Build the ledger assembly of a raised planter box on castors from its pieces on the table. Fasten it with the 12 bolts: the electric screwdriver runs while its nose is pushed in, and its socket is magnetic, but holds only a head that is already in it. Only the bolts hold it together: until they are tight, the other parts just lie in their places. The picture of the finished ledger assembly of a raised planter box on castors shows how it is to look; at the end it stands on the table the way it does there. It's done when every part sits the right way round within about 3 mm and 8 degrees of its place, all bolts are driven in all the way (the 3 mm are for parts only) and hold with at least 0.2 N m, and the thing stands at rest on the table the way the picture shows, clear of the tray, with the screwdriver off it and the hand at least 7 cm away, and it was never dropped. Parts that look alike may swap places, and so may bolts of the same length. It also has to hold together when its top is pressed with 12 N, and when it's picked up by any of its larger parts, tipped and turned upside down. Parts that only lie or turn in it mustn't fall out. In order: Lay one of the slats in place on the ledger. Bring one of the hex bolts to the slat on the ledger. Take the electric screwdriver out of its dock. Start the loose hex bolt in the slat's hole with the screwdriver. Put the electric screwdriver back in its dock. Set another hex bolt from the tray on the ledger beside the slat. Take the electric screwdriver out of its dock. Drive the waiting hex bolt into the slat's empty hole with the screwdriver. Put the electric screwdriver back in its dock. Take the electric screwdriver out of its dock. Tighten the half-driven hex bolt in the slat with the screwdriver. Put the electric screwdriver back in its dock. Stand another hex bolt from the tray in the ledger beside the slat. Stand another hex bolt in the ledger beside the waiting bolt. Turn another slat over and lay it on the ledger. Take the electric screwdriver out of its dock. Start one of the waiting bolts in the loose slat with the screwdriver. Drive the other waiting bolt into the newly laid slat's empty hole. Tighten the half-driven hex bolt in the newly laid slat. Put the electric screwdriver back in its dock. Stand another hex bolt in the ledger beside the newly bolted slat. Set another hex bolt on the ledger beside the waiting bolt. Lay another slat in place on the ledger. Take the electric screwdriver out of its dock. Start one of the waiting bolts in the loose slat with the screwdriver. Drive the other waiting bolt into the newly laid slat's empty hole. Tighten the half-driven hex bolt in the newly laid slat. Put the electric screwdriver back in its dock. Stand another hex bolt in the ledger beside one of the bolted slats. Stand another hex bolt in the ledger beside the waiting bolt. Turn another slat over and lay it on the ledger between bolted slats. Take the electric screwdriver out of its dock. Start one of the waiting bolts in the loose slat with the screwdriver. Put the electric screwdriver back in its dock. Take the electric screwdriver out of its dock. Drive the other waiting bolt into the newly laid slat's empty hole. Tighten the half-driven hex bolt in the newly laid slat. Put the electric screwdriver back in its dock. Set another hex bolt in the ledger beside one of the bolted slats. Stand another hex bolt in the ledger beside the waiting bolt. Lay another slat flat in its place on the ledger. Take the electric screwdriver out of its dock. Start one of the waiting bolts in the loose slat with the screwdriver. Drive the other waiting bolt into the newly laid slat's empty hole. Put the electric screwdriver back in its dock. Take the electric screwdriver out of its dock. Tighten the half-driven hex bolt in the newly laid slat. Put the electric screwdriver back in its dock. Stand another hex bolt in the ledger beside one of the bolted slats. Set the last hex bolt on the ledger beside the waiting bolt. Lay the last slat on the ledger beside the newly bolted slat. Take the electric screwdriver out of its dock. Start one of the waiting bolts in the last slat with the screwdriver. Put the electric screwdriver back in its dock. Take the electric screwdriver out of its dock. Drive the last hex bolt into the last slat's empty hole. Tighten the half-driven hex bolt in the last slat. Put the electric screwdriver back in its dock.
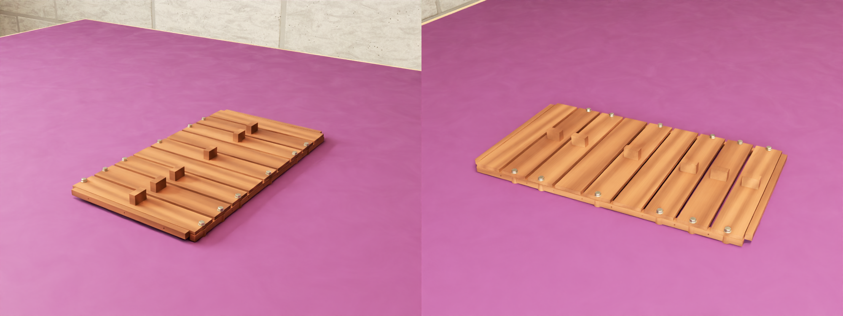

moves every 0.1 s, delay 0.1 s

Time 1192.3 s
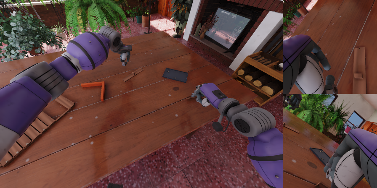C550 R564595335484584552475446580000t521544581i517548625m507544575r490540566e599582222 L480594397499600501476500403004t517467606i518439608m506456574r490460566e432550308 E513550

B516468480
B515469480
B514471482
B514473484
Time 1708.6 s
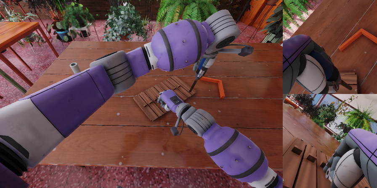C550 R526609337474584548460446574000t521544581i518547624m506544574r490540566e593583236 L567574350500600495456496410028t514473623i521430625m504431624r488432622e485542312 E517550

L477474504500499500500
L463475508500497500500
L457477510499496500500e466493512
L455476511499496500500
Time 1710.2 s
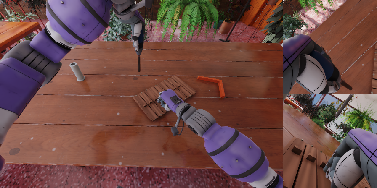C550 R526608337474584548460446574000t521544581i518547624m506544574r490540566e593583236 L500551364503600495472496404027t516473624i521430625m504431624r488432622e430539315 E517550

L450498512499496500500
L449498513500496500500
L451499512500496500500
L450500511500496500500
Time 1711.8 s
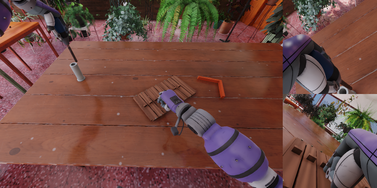C550 R526608337475584548460446574000t521544581i518547624m506544574r490540566e593583236 L413550384507600493495494400027t516473624i521430625m504431624r488432622e399532296 E517550

L490498502
hold
hold
L501499500
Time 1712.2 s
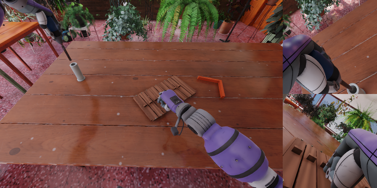C550 R526609337475584548460446574000t521544581i518547624m506544574r490540566e593583236 L407549385507600494497494400027t516473624i521430625m504431624r488432622e399531297 E517550

hold
L500500500
L500502500
L500503500
L500504500
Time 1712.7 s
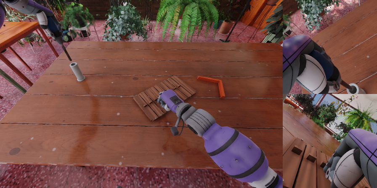C550 R526609337474584548460446574000t521544581i518547624m506544574r490540566e593583236 L407550385506600494497495400027t516473624i521430625m504431624r488432622e399531296 E517550

L500504500
L500504500
L500504500
L500504500
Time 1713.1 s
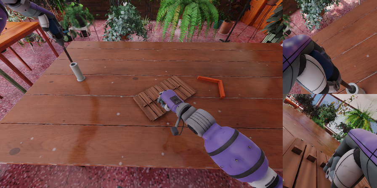C550 R526608337474584548460446574000t521544581i518547624m506544574r490540566e593583236 L407552385506600494497495400027t516473624i521430625m504431624r488432622e399532296 E517550

L500504500
L500503500
L500504500
L500504500
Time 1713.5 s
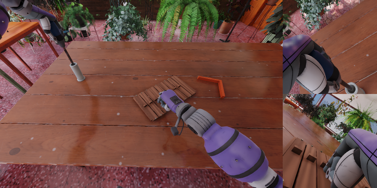C550 R526609337475584548460446574000t521544581i518547624m506544574r490540566e593583236 L407554385506600494497495400027t516473624i521430625m504431624r488432622e399533296 E517550

L500505500
L501504500
L501504500
L500503500
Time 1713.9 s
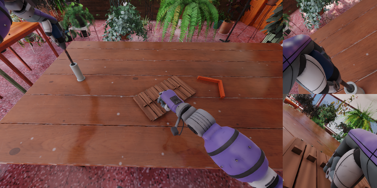C550 R526609337475584548460446574000t521544581i518547624m506544574r490540566e593583236 L407557385506600494497495400027t516473624i521430625m504431624r488432622e398534295 E517550

L500502500
L500501500
Lm500508498
hold
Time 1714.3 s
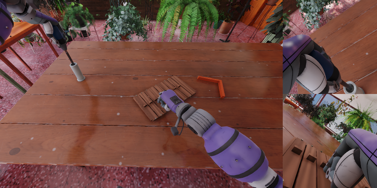C550 R526609337475584548460446574000t521544581i518547624m506544574r490540566e593583236 L407558385506600494497495400027t516473624i521430625m504431624r488432622e398534295 E517550

hold
L500500499
L500507500m501507497
L501515500e497502496
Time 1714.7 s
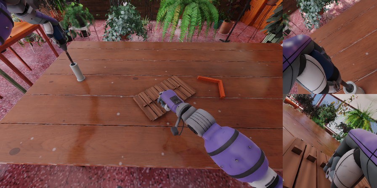C550 R526609337475584548460446574000t521544581i518547624m506544574r490540566e593583236 L407558385506600494497495400027t516473624i520430625m504432624r488432622e398535295 E517550

L501521499
L500523498
L499524499
L499523500
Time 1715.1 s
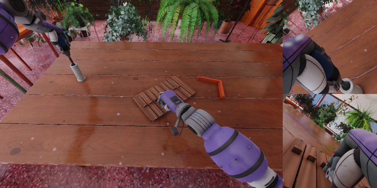C550 R526609337474584548460446574000t521544581i518547624m506544574r490540566e593583236 L407567385506600494497494400027t516473624i520430625m504432624r488432622e397537292 E517550

L500519500t502470488
L500515500
L500508500
Lt503470488
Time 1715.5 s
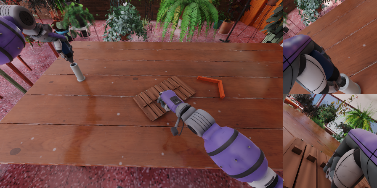C550 R526609337474584548460446574000t521544581i518547624m506544574r490540566e593583236 L407576385506600494497494400027t516473624i520430625m504431624r488432622e396540291 E517550

L500499499
hold
hold
L500500500
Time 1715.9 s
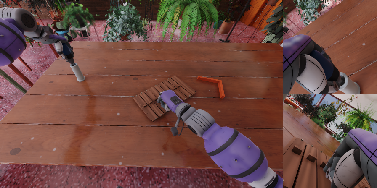C550 R526609337474584548460446574000t521544581i518547624m506544574r490540566e593583236 L407577385506600494497495400027t516473624i520430625m504431624r488432622e396540291 E517550

L500502501499500499500
L500504501
L500505501500500500500
L500505500
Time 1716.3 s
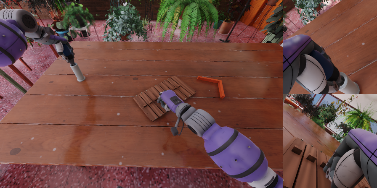C550 R526609337475584548460446574000t521544581i518547624m506544574r490540566e593583236 L407579385507600493496494400027t516473624i520430625m504431624r488432622e397540291 E517550

L500504500
L500504500
L500504500
L500499500
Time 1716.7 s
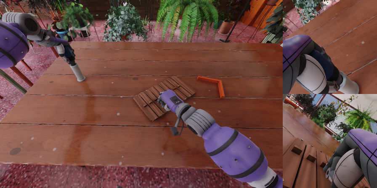C550 R526609337474584548460446574000t521544581i518547624m506544574r490540566e593583236 L407581385507600494496494400027t516473624i521430625m504432624r488432622e396541291 E517550

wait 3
Lt502470488
hold
hold
L499500500t501483495i500510498m500504499
Lt500498500i500501500m500501500
Lt500501500i500499500m500499500r500499500
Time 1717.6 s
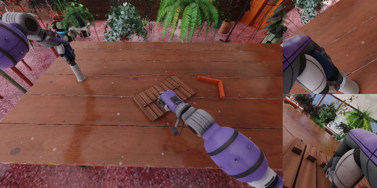C550 R526609337474584548460446574000t521544581i518547624m506544574r490540566e593583236 L407581385507600494496494400027t516473624i521430625m504432624r488432622e397541291 E517550

L500500500501500501500t500501500i500498500m500498500r500498500
Lt500501500i500498500m500497500r500497500
Lt500501499i500497500m500497500r500496500
Lt499509499i500492500m500492500r500490500
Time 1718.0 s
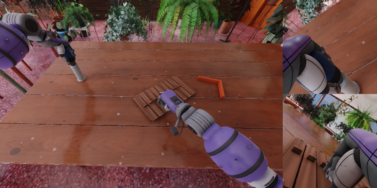C550 R526609337474584548460446574000t521544581i518547624m506544574r490540566e593583236 L407581385506600495496495400034t516477624i521427625m504429624r488430622e396541291 E517550

Lt499511500i500491500m500492501r500491500
Lt499508500i500494500m500495501
Lt500502501i500499500m500498501
Lt500503500i500498500m500496500r500495500
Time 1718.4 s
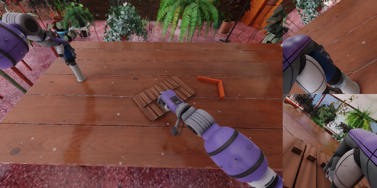C550 R526609337474584548460446574000t521544581i518547624m506544574r490540566e593583236 L407581385506600495497495400052t515487624i521419625m504421625r488421622e396541291 E517550

Lm500496500
Lt500503500
hold
L500496500m500499500
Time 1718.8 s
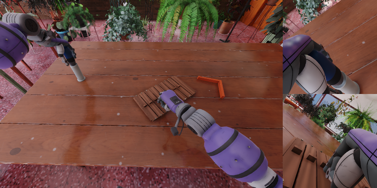C550 R526609337474584548460446574000t521544581i518547624m506544574r490540566e593583236 L407581385506600495496495400057t515489624i521417625m504417625r488416622e396541291 E517550

L500487500
L500476500
L501466500
L501461500
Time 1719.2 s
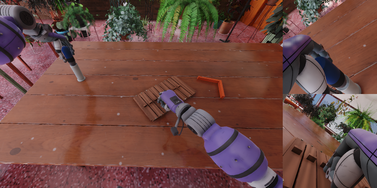C550 R526609337475584548460446574000t521544581i518547624m506544574r490540566e593583236 L407574385506600495497495400058t515490624i521417625m504417625r488416622e396540291 E517550

L500459501
L500464501
L500473500
L500483500
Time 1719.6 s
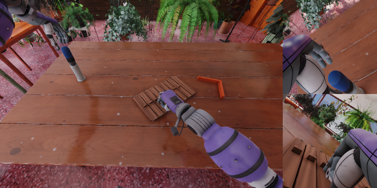C550 R526609337475584548460446574000t521544581i518547624m506544574r490540566e593583236 L407558386506600495497495400058t515490624i521417625m504417625r488416622e398535295 E517550

L500492500
hold
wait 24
R500499500
R500492500
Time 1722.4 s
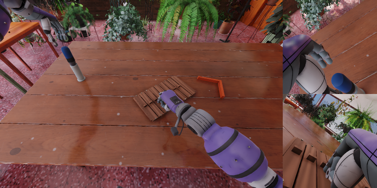C550 R526609337474584548460446574000t521544581i518547624m506544574r490540566e593583236 L407555386506600495497495400058t515490624i521417625m504417625r488416622e399534296 E517550

R499482500
R499470499
R500461499
R500458499
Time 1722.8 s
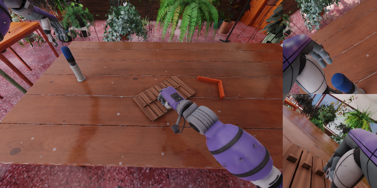C550 R525602337475584548460445574000t521544581i518547624m506544574r490540566e595581238 L407555386506600495497495400058t515490624i521417625m504417625r488416622e399534296 E517550

R500456500
R500458501
R500460501
R500468501
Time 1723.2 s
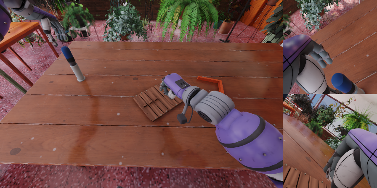C550 R525583336475584548460445574000t521544581i518547624m506544574r490540566e598576243 L407555386506600495497495400058t515490624i521417625m504417625r488416622e399534296 E517550

R500476501
R500488501
R500496500
R500499500
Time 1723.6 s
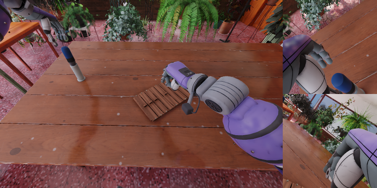C550 R526573337475584548460446574000t521544581i518547624m506544574r490540566e599572248 L407555386506600495497495400058t515490624i521417625m504417625r488416622e399534296 E517550

hold
hold
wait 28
Re492509498
Re481521495
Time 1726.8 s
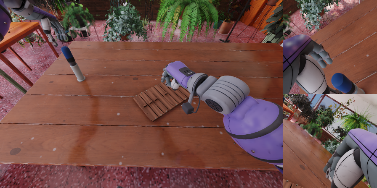C550 R526573337474584548460446574000t521544581i518547624m506544574r490540566e599572248 L407555386506600495497495400058t515490624i521417625m504417625r488416622e399534296 E517550

Re473528494
Re469528494
Re467526495
Re465524496
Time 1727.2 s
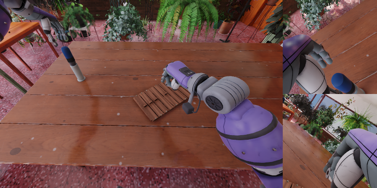C550 R526573337474584548460445574000t521544581i518547624m506544574r490540566e589582245 L407555386506600495497495400058t515490624i521417625m504417625r488416622e399534296 E517550

Re475516497
hold
hold
hold
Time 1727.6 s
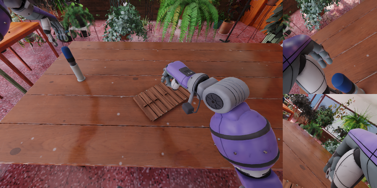C550 R526573337474584548460445574000t521544581i518547624m506544574r490540566e580588244 L407554386506600495497495400058t515490624i521417625m504417625r488416622e399534296 E517550

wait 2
R504500499
R514500495
R525500491
R536500488
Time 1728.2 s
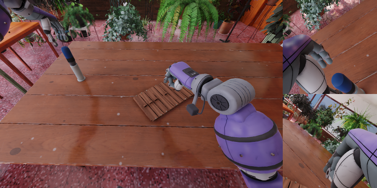C550 R530573335475584548460446574000t521544581i518547624m506544574r490540566e582588243 L407555386506600495497495400058t515490624i521417625m504417625r488416622e399534296 E517550

R542499486
R545499484
R546499483e529486468
R546499483
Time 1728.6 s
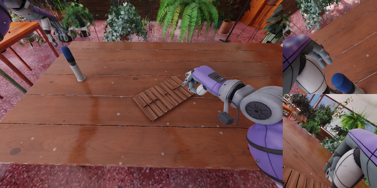C550 R545572330475584548460445574000t521544581i518547624m506544574r490540566e594584232 L407555386506600495497495400058t515490624i521417625m504417625r488416622e399534296 E517550

R546500484
R546501484
R547501484e518482470
R547500484
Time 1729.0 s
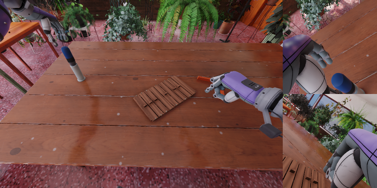C550 R568572322475584548460445574000t521544581i518547624m506544574r490540566e606576218 L407555386506600495497495400058t515490624i521417625m504417625r488416622e399534296 E517550

R546500484
R547500484
R547500485
R546499484
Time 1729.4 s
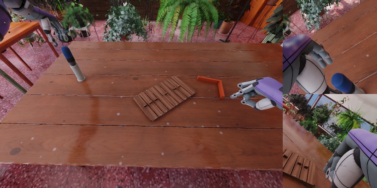C550 R588572315475584548460445574000t521544581i518547624m506544574r490540566e610569206 L407555386506600495497495400058t515490624i521417625m504417625r488416622e399534296 E517550

R545499484
R543499483
R538499485
R529500488
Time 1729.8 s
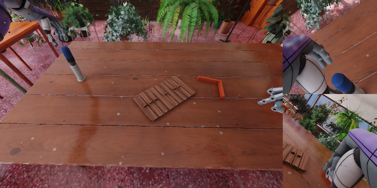C550 R607571308474584549460445574000t521544581i518547624m506544574r490540566e611567202 L407555386506600495497495400058t515490624i521417625m504417625r488416622e399534296 E517550

R519500492
hold
R502500499
hold
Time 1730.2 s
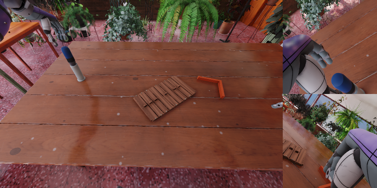C550 R614571305474584548460445574000t521544581i518547624m506544574r490540566e612566201 L407555386506600495497495400058t515490624i521417625m504417625r488416622e399534296 E517550

hold
hold
hold
hold
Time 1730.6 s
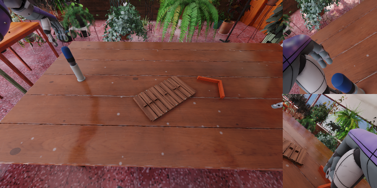C550 R614571305475584548460446574000t521544581i518547624m506544574r490540566e612566201 L407555386506600495497495400058t515490624i521417625m504417625r488416622e399534296 E517550

hold
hold
hold
hold
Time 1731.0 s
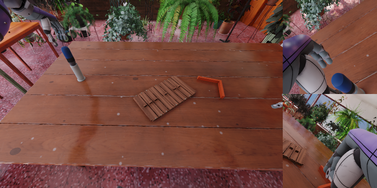C550 R614571305475584548460446574000t521544581i518547624m506544574r490540566e612566201 L407555386506600495497495400058t515490624i521417625m504417625r488416622e399534296 E517550

done
